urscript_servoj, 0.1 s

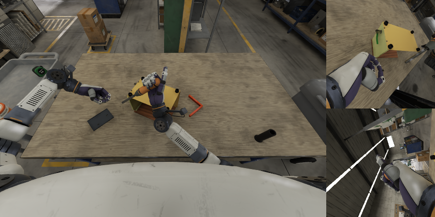R joints 9 6 -49 103 52 35 86, 475 61 413, 16 48 86, 98 -15 -10, 0, tips 67 94 79, 21 36 73, 5 31 67, -11 29 64, -28 41 73. L joints 31 56 -32 81 109 -84 12, 468 293 214, -61 -63 -48, -78 40 48, 0, tips 18 -41 106, 20 -53 107, 7 -45 63, -10 -43 56, -22 -42 51. Torso joints 781. Base. Head 0 58. Camera 119 0 718, 53 0 -85, 0 -100 0
servoj([0.1658, 0.0994, -0.8500, 1.7908, 0.9046, 0.6182, 1.5061]) # right
rq_move(255) # right
set_thumb([0.067, 0.094, 0.079]) # right
set_index([0.021, 0.036, 0.073]) # right
set_middle([0.005, 0.031, 0.067]) # right
set_ring([-0.011, 0.029, 0.064]) # right
set_little([-0.028, 0.041, 0.073]) # right
servoj([0.5392, 0.9827, -0.5558, 1.4194, 1.9006, -1.4581, 0.2088]) # left
rq_move(255) # left
set_thumb([0.018, -0.041, 0.106]) # left
set_index([0.020, -0.053, 0.107]) # left
set_middle([0.007, -0.045, 0.063]) # left
set_ring([-0.010, -0.043, 0.056]) # left
set_little([-0.022, -0.042, 0.051]) # left
set_torso([0.781])
set_base([0.000, 0.000, 0.0000])
set_head([-0.0011, 1.0107])

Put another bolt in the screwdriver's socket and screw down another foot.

servoj([0.1417, 0.0909, -0.8437, 1.7948, 0.9031, 0.6399, 1.4939]) # right
set_thumb([0.064, 0.096, 0.080]) # right
set_index([0.022, 0.037, 0.069]) # right
set_middle([0.005, 0.035, 0.060]) # right
set_ring([-0.011, 0.032, 0.058]) # right
set_little([-0.028, 0.042, 0.071]) # right
servoj([0.5005, 0.9437, -0.5568, 1.4037, 1.9790, -1.4825, 0.2581]) # left
set_thumb([0.019, -0.044, 0.104]) # left
set_index([0.020, -0.049, 0.104]) # left
